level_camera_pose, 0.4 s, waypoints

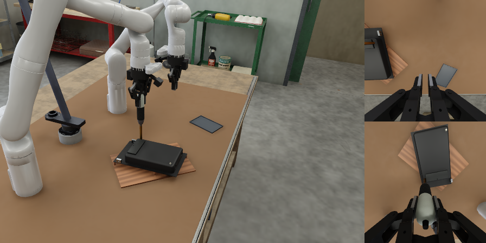R -135 574 1119, 0 100 -1, -46 -1 -89, 30. L -1 579 1304, 0 100 0, 33 0 94, 11. Camera 829, 3 51 86, 100 -6 0
R466644530500600499454499411030 L500645576500600500533500594011

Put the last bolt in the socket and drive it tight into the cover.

R466645530500600500454500411021
